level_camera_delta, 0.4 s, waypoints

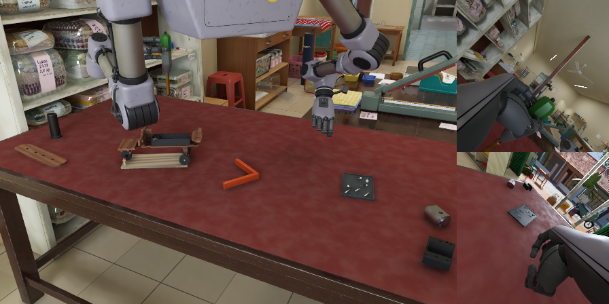R 355 557 1314, 0 100 0, -15 0 -99, 5, tips 15 32 109, 22 61 110, 5 44 74, -11 40 66, -27 38 60. L -214 230 1304, 99 4 14, 13 21 -97, 27, tips 16 -24 125, 22 -66 125, 5 -66 125, -12 -66 122, -31 -61 109. Base. Camera 1391, 0 43 90, 100 1 0

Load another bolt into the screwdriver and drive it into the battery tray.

R499501495500500500500t500500500i500500500m500500500r500500500l500500499 L501502496499500500486t505467488i499519493m500508497r498503499l498500500 B436552405
